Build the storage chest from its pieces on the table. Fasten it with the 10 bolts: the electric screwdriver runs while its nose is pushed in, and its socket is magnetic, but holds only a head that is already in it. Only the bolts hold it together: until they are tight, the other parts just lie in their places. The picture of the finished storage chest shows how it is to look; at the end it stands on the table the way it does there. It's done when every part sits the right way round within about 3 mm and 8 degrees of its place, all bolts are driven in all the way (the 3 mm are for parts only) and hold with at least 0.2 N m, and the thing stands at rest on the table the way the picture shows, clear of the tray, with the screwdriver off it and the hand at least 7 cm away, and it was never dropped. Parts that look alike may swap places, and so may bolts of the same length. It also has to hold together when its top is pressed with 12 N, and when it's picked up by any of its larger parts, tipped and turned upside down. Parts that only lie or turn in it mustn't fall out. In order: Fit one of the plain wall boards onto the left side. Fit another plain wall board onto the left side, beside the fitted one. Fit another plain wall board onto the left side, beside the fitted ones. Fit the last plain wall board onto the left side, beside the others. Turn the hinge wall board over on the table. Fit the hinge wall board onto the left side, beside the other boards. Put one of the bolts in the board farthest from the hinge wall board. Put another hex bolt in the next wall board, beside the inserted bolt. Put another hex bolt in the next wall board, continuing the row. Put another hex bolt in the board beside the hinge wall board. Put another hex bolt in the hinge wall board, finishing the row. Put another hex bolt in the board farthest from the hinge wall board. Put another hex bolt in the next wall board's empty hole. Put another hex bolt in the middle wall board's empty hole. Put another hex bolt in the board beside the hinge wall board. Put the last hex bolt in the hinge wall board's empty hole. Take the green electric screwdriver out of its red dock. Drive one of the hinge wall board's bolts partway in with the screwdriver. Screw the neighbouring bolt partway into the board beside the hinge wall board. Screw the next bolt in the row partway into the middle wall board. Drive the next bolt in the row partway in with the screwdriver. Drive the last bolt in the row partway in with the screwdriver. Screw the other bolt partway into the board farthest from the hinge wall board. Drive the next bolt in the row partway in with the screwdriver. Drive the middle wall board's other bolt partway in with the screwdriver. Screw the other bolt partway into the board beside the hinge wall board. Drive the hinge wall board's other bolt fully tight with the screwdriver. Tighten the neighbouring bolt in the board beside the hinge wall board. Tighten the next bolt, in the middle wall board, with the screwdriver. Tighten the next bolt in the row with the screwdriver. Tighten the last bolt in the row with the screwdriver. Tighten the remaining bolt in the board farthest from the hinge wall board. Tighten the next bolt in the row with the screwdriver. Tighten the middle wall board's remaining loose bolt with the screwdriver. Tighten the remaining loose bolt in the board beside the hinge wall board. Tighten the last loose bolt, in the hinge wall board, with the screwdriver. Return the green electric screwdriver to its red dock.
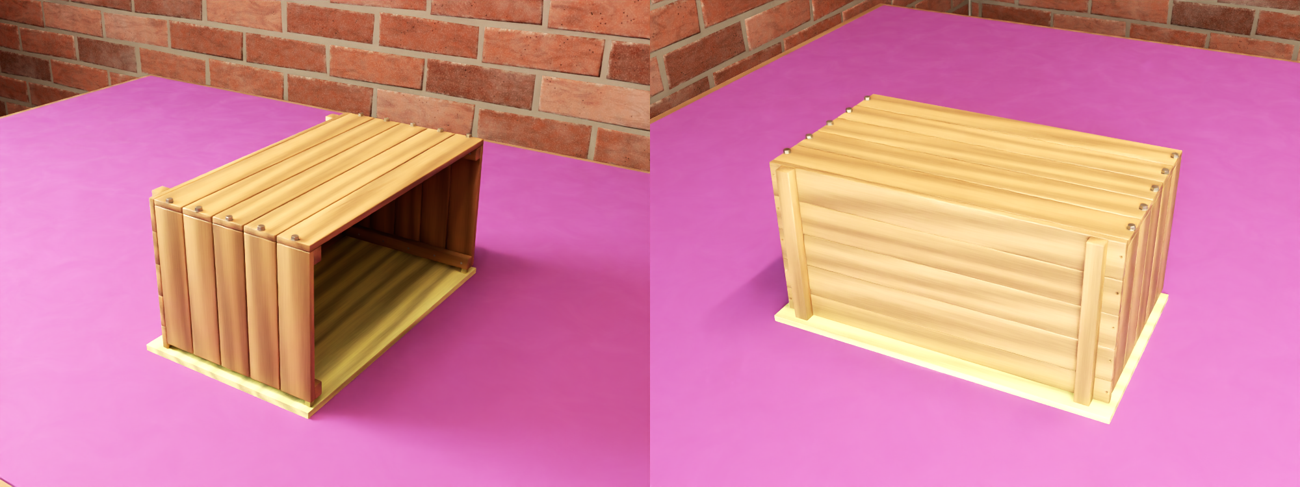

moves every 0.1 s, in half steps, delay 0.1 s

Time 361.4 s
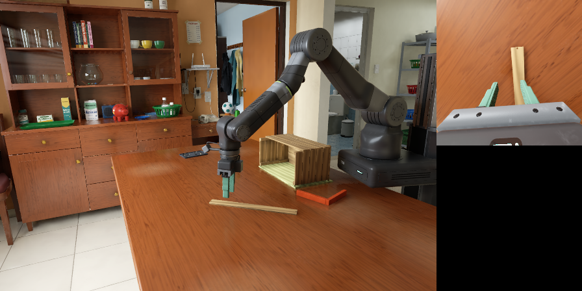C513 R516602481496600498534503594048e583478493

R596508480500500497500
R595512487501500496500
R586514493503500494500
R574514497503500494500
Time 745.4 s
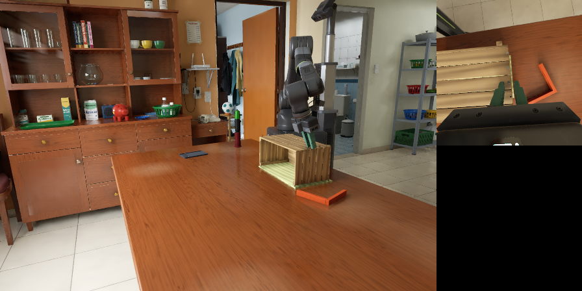C513 R597574530533594512534500406020e602472601

hold
hold
hold
hold
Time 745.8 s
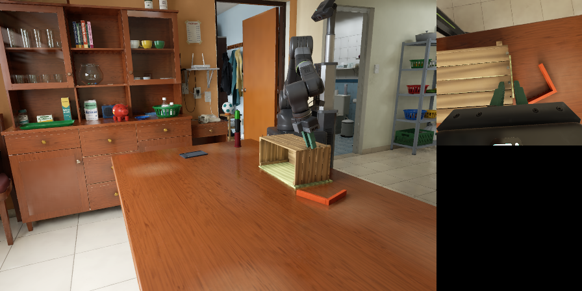C513 R597574530533594512534500406020e602472601

hold
hold
hold
hold
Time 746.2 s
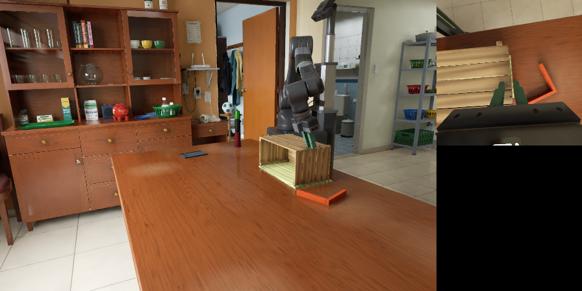C513 R597574530533594512534500406020e602472601

hold
hold
hold
hold
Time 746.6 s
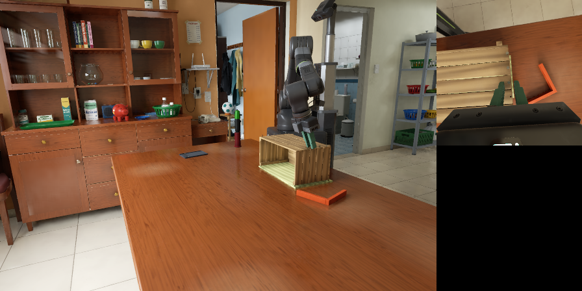C513 R597574530533594512534500406020e602472601

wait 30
R500498503
R501492501
R501480501
R500458500
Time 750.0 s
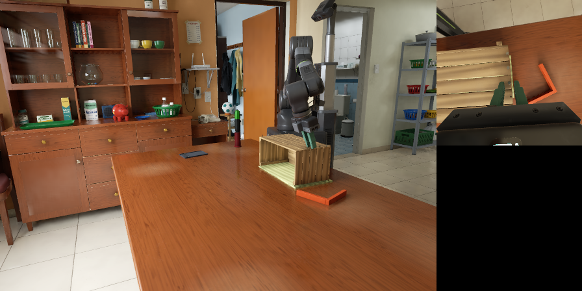C513 R597573530533594512534500406020e602471601

R499440501
R496430501499502501500
R494434500500506500500
R489452500501512501500
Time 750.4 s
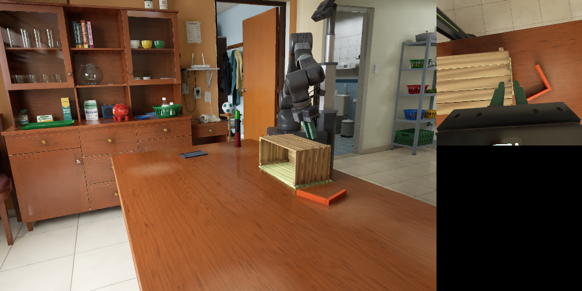C513 R597560530532594511533500405020e602466606

R483474500501518501500
R480492497503524500500
R479506499503526500500
R476510499501526501500
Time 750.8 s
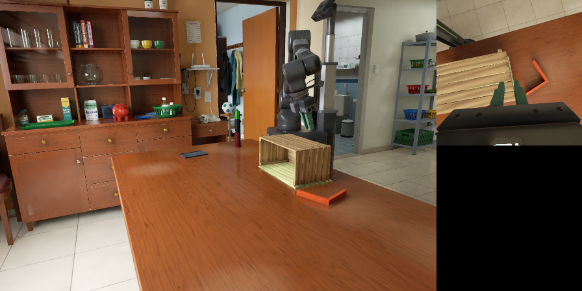C513 R592556529534594507515502401020e600465607

R476508499501526501500
R475508500503526500500
R475510500503528500500
R477510500501528501500
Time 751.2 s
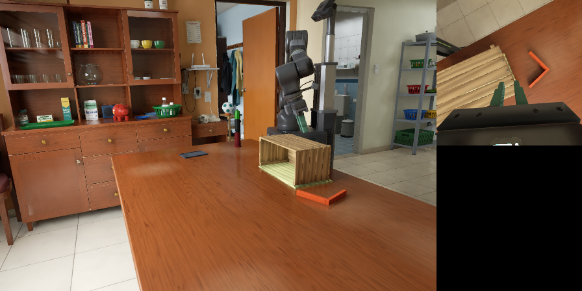C513 R587559529534594502495504400020e597465608

R477508500503526500500
R476508499503526500500
R476508499503526500500
R477508500501526499500
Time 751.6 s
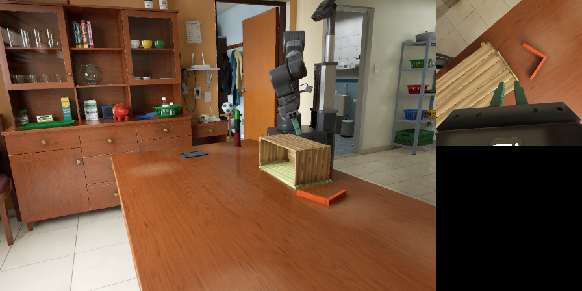C513 R582561528534594497477506403020e594465608

R476508501501526499500
R475508500503526500500
R476508501503526500500
R476510501501528499500
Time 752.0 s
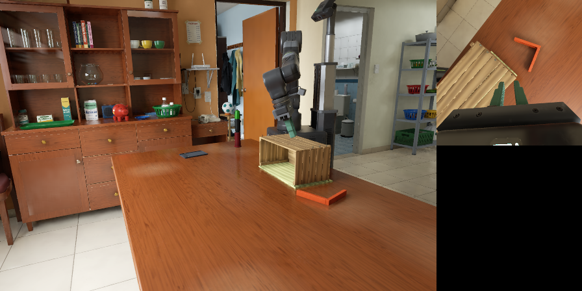C513 R576563528534594492456508411020e591465608

R473508501501528499500
R473508501501526499500
R475508503501526499500
R475508503501526499500
